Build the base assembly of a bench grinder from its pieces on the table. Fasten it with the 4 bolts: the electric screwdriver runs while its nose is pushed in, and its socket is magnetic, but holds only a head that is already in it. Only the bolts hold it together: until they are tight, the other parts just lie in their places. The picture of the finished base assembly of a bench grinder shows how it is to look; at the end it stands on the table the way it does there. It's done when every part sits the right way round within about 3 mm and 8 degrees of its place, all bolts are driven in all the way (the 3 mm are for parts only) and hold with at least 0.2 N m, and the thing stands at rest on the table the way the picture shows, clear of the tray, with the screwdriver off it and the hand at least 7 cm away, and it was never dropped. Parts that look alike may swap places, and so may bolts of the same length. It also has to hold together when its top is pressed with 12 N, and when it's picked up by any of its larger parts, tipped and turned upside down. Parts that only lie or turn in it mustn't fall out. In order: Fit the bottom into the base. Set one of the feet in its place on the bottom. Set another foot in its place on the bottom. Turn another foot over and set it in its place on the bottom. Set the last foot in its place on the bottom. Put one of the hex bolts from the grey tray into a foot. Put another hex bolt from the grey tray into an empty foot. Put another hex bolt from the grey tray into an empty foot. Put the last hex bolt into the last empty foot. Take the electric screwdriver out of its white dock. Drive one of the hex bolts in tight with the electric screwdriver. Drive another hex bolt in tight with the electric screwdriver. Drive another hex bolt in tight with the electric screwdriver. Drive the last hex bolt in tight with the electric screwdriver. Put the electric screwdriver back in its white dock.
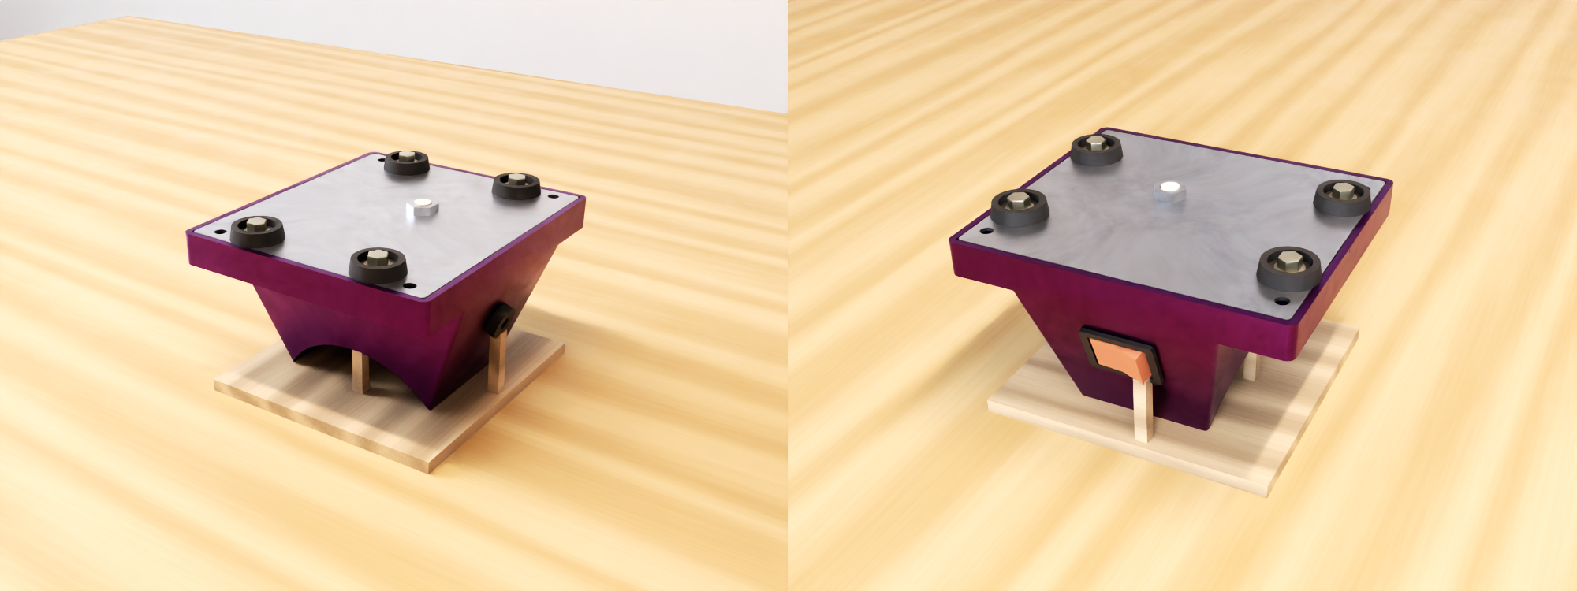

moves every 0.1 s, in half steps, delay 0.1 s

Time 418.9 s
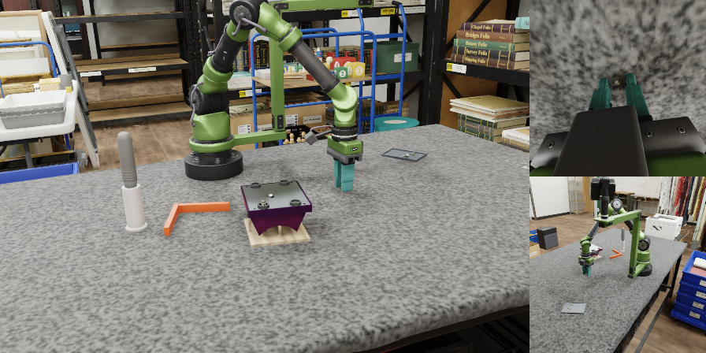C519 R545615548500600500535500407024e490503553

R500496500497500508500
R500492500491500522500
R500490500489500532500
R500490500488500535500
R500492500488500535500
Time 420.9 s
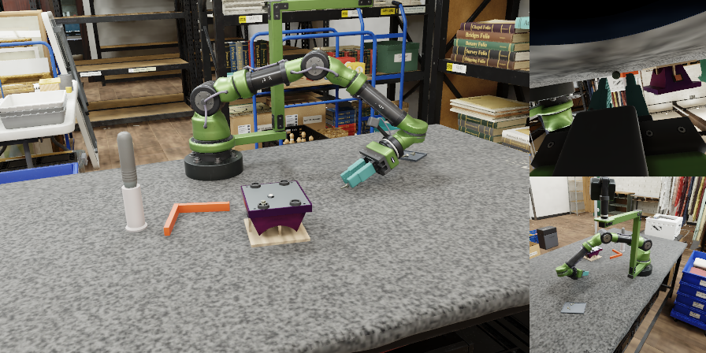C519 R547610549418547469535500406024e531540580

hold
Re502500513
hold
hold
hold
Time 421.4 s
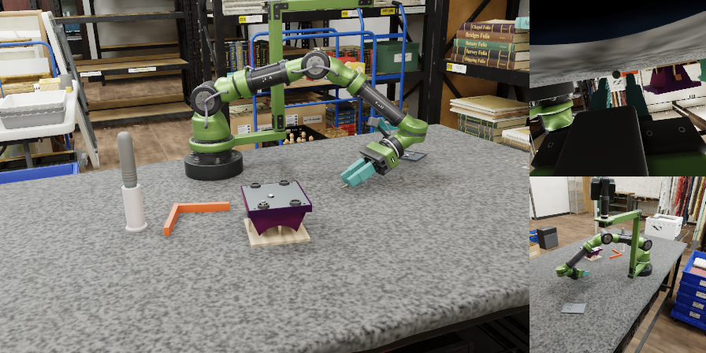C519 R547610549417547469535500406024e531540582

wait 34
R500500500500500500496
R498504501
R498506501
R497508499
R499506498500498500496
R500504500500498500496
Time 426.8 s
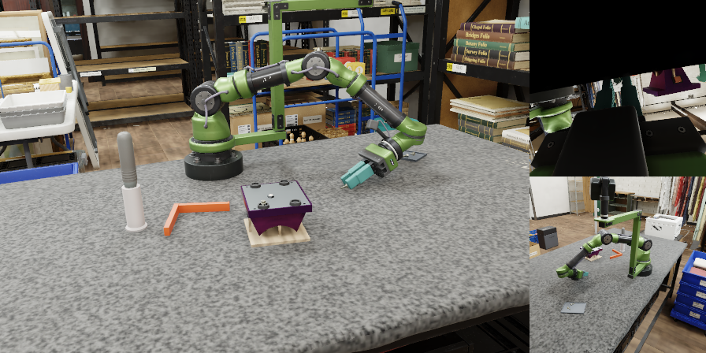C519 R547612549418547468536500407009e531540582

hold
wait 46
R500496500
R500484500
R499468498501502497500
R497450493505504487500
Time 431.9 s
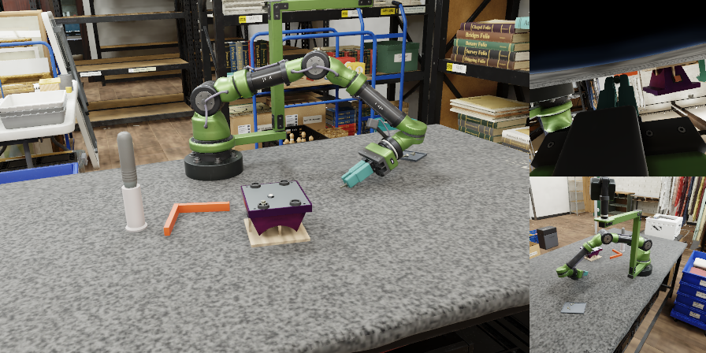C519 R547611549418547468536500407008e531539582

R491438482508506479500
R483430468510508471500
R475428457512508465500
R472428451512508464500
R471430447511508466500
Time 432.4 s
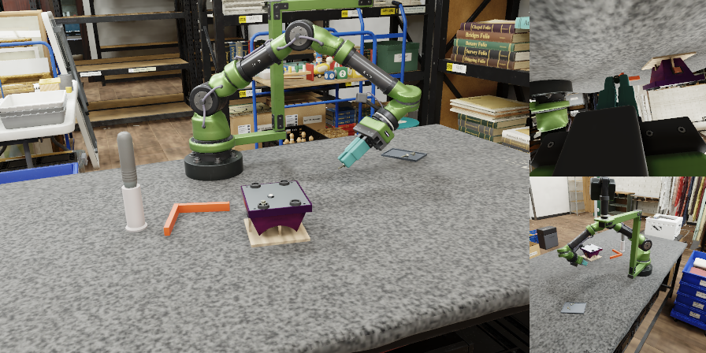C519 R543594543429566476531500405008e519517575

R468434442511508466500
R466442437510508464500
R463452431510508464500
R460464426510510464500
R458478420509510463500
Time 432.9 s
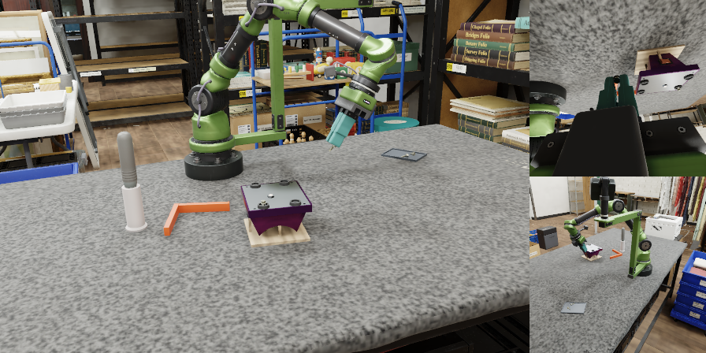C519 R534578526453588488524500403008e497499568

R456490417507508463500
R455500415507508463500
R456508417507508463500
R456512417504508463500
R456518417504508463500
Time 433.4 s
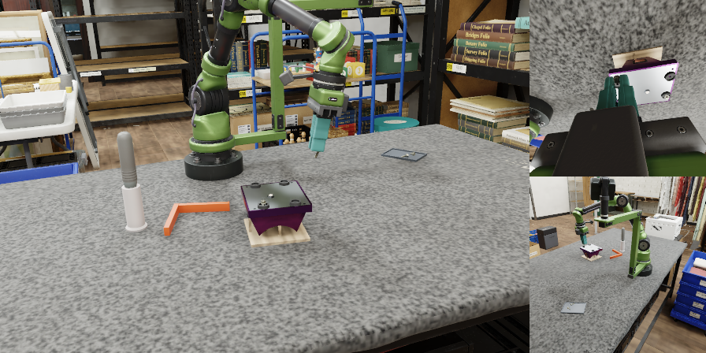C519 R522576504485599499516501401008e482495561

R457526419504508463500
R461528421503508465500
R465526430502508468500
R472522445501506475500
R481516460500504482500
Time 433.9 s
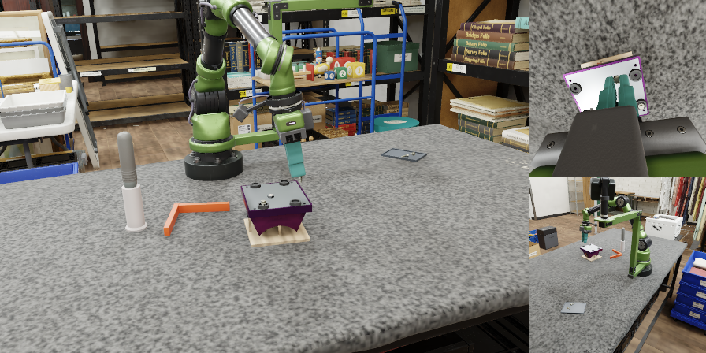C519 R511582483518598503509501400008e472499549

R489510476499502489500
R496504491
hold
hold
R500500500
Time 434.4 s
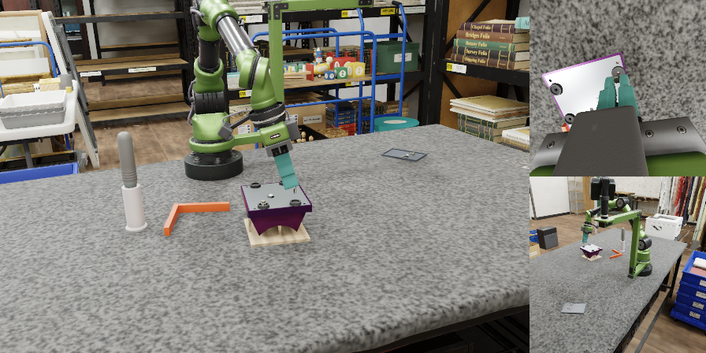C519 R508584478527596502507500400008e468501545

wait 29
R500506500
R500518500502500499500
R500526500
R500522500
R500514500
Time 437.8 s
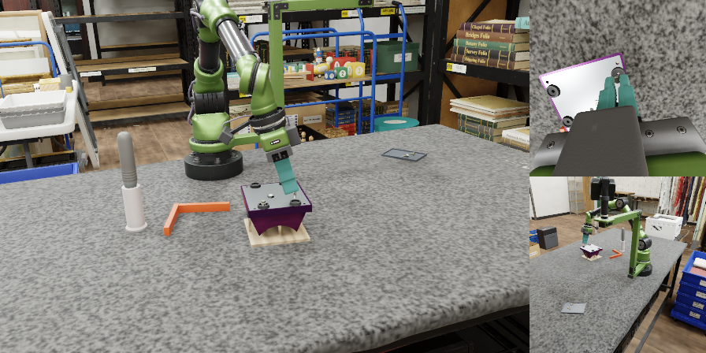C519 R508588478527596503507501400008e468502543

R500510500
R500506500
hold
hold
hold
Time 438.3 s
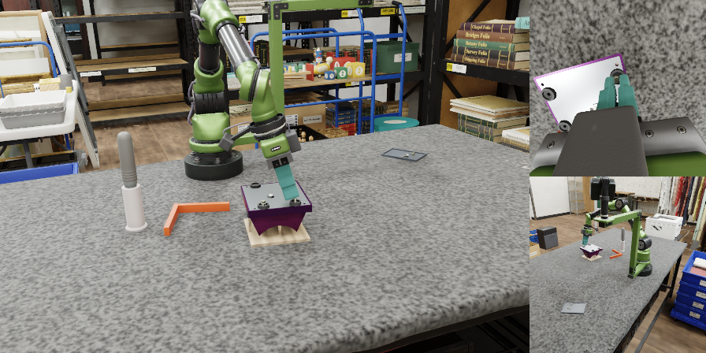C519 R508590477527596503507501400008e468503543

hold
hold
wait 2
R500502500
R500508500
R501510502
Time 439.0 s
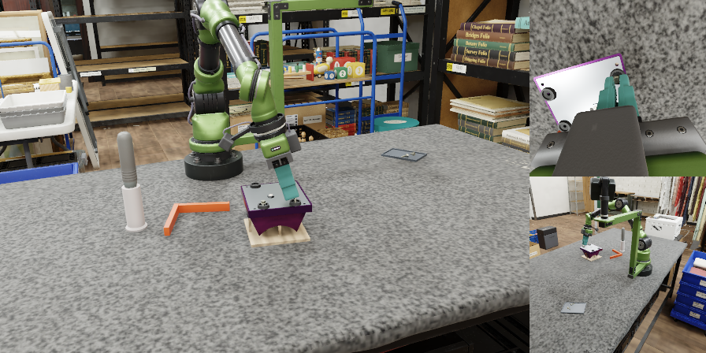C519 R508590477527596503507501400008e468503543

R500510500
R500508500
R500506500
hold
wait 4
Re489502496
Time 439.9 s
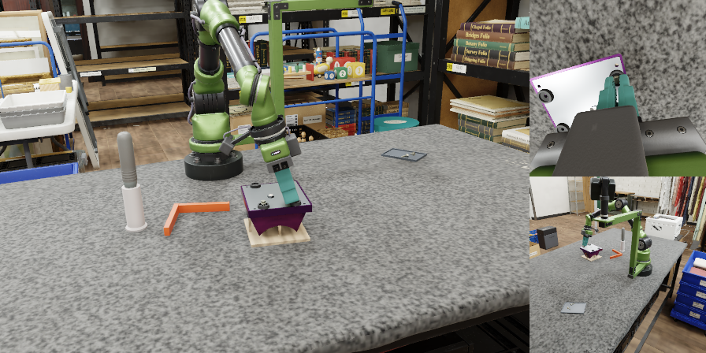C519 R508592478527596503507501400008e468504542

hold
R500502500
R500500500500500500514
R500500500500500500510
hold
hold
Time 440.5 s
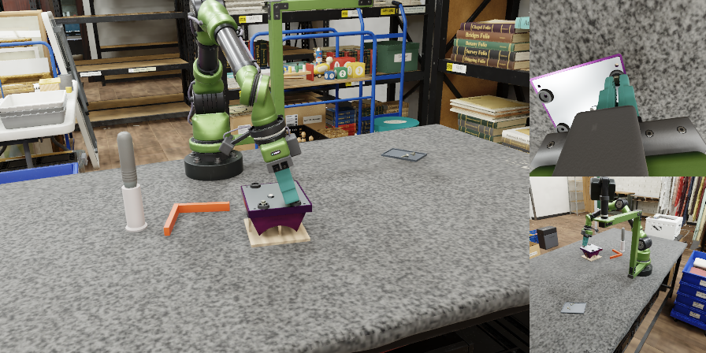C519 R508592478527596503507501400013e467504542

hold
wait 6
Re491500500
hold
hold
hold
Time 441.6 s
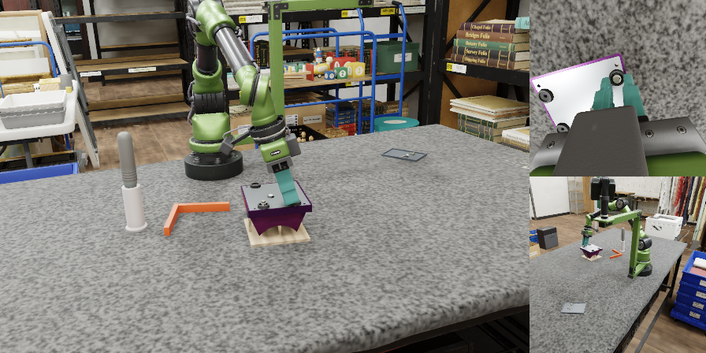C519 R508592478527596503507501400018e466504541

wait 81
R500498500
R500488500
R501478502500500500516
R508468512
R519464526499500503500
R536476552500500504500
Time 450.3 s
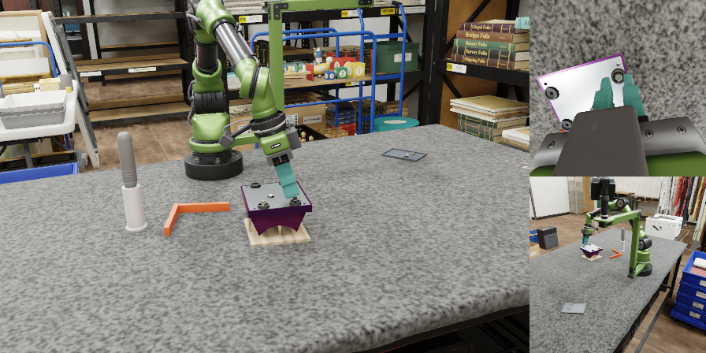C519 R509588478527596503507501400018e466502543

R549496572500500504500
R558508581500498504500
R559512583500498504500
R557514584501500506500
R557516584501500506500
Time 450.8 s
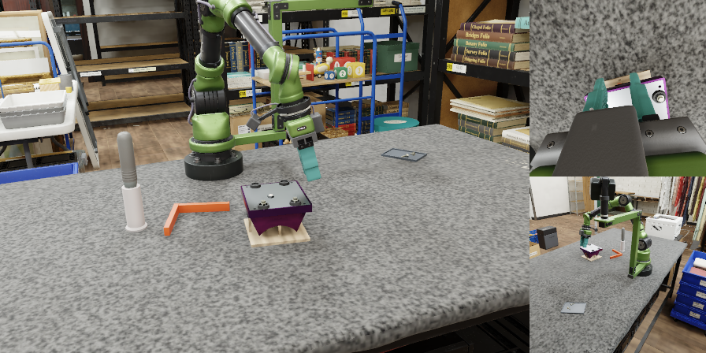C519 R522586497523597502508500400034e471495554

R559514583500498504500
R559514583500498504500
R559514583500500504500
R557516584500500504500
R557514584500498504500
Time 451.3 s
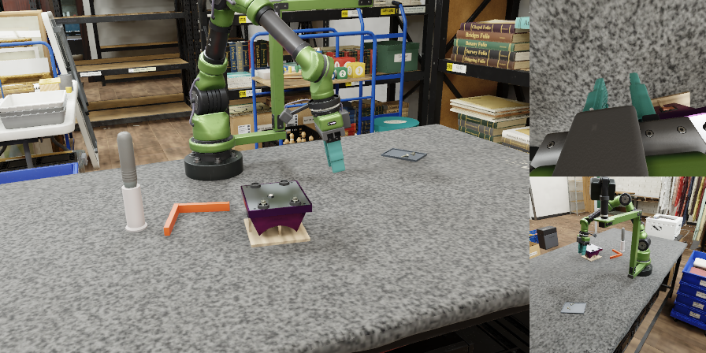C519 R538590519518598502508501400034e478493562

R559514583500498504500
R559514583500500504500
R558516581500500504500
R558516581500500504500
R559514583500498504500
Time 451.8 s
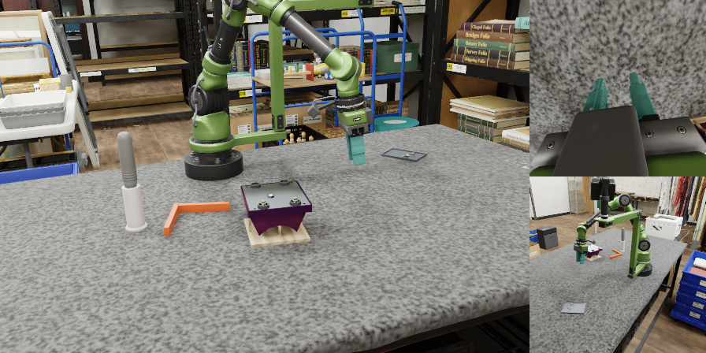C519 R553594541514599502509500400034e487494568

R557514584500498504500
R557514584500500504500
R559514583500500504500
R559514583500498504500
R559514583500498504500
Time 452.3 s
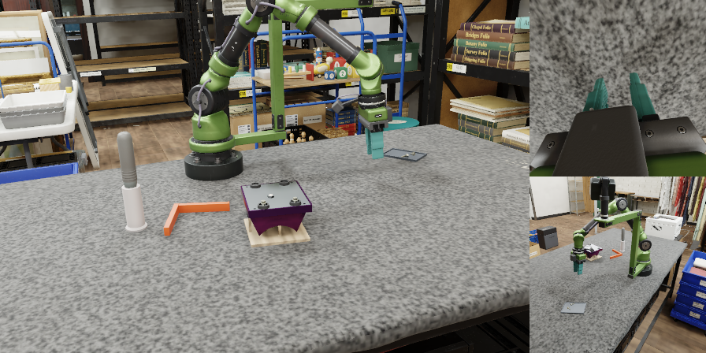C519 R569598564509600501509500400034e499499574

R557516584500500504500
R557516584500500504500
R558514581500498504500
R558514581500498504500
R558514581500500504500
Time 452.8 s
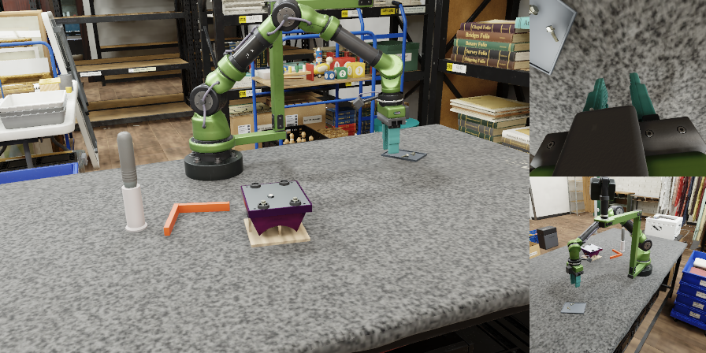C519 R585602586504600501510500401034e514509582

R553514575500500504500
R544512565
R533508546
R523504529500500500500
R511502515
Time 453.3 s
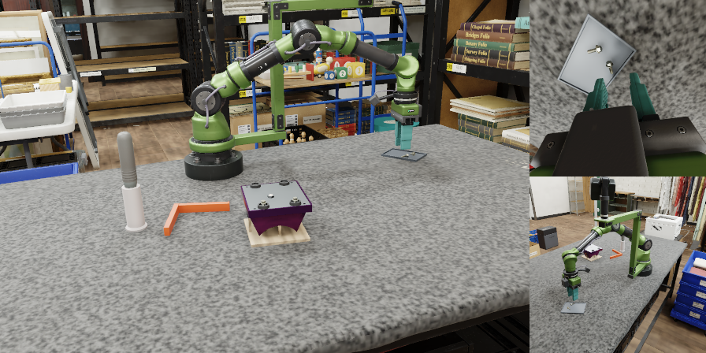C519 R598605604500600500511500401034e525523589

hold
hold
hold
Re502506490
hold
hold
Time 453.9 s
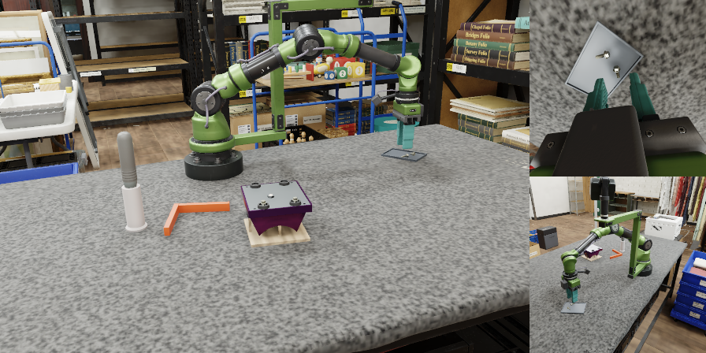C519 R599606606500600500511500401034e526526588

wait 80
R500502500500500500496
R500508500
R500516500
R500524500500498500506
R501528502500498500506
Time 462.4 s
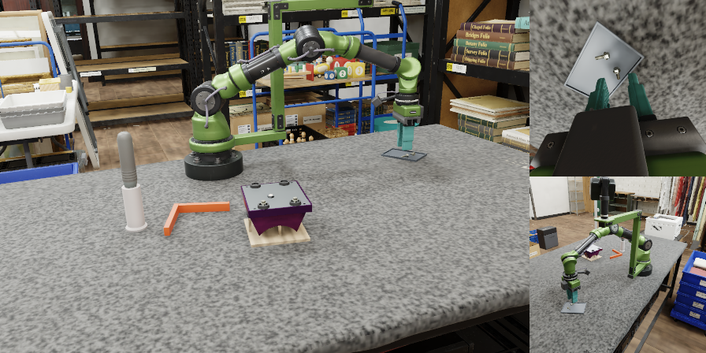C519 R599607606500600500511500401030e527527588

R500524500500500500506
R500516500500500500506
R500510500500500500506
R500506500500500500506
R500502500500500500506
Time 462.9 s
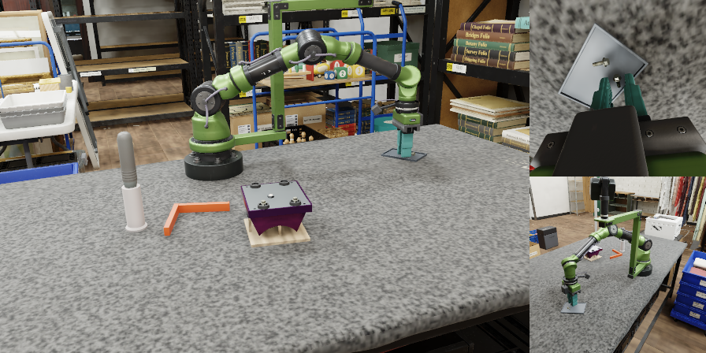C519 R599613606500600500511500401021e528529588

R500502500500500500506
R500500500500500500506
R500500500500500500506
R500498500500500500506
R500500500500500500506
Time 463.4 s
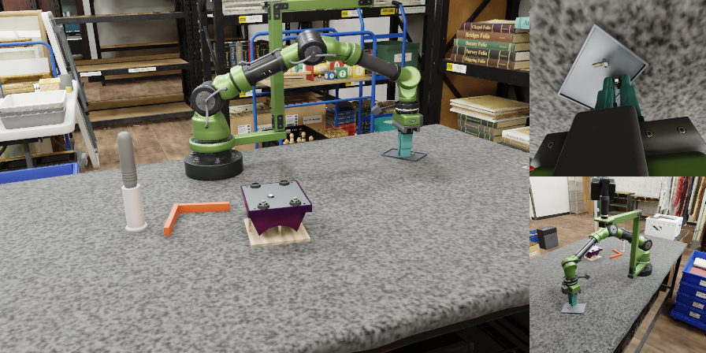C519 R599613606500600500511500401011e528529588

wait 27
R500498500
R500490500
R500478500
R491466491
R477460480
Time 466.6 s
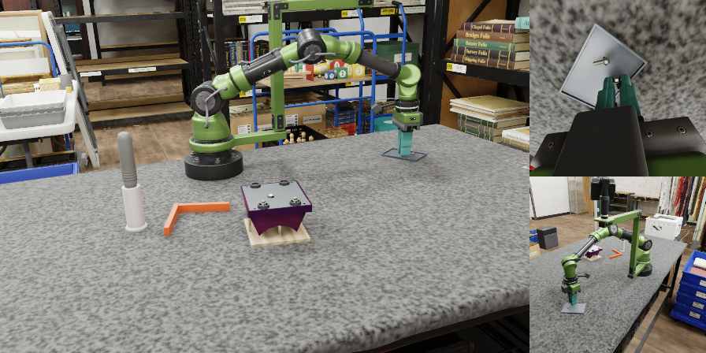C519 R599611606500600500511500401011e528528588

R455470461
R435486447
R424496438
R422498437
R423500435
